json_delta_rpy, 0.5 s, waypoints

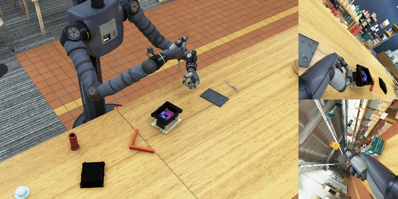R 581 61 491, -29 89 35, 96 28 8, 0, tips 66 94 79, 22 39 77, 5 33 70, -11 32 69, -29 44 76. L 586 132 124, -3 -98 -20, -97 -2 25, 0, tips 18 -40 105, 19 -53 107, 7 -45 62, -10 -43 56, -22 -42 51. Base. Camera 1418 -1171 1415, -48 56 -67, 76 65 -1

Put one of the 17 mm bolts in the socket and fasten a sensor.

{"right": {"position": {"x": 12.5, "y": 27.8, "z": 9.9}, "rotation": {"roll": 0.1, "pitch": 0.0, "yaw": 0.8}, "thumb": {"thumb_x": -1.8, "thumb_y": 0.9, "thumb_z": 0.2}, "index": {"index_x": 0.0, "index_y": 0.1, "index_z": -4.0}, "middle": {"middle_x": 0.0, "middle_y": 1.0, "middle_z": -6.0}, "ring": {"ring_x": 0.0, "ring_y": 0.0, "ring_z": -5.0}, "little": {"little_x": 0.0, "little_y": -0.4, "little_z": -1.7}}, "left": {"position": {"x": -0.1, "y": -15.2, "z": 8.3}, "rotation": {"roll": -0.7, "pitch": 0.4, "yaw": 0.3}, "thumb": {"thumb_x": 0.6, "thumb_y": -3.6, "thumb_z": -2.0}, "index": {"index_x": 0.6, "index_y": 3.8, "index_z": -2.1}, "middle": {"middle_x": 0.0, "middle_y": 0.0, "middle_z": 0.4}, "ring": {"ring_x": -0.1, "ring_y": -0.3, "ring_z": -0.3}, "little": {"little_x": 0.4, "little_y": 0.1, "little_z": 0.3}}}
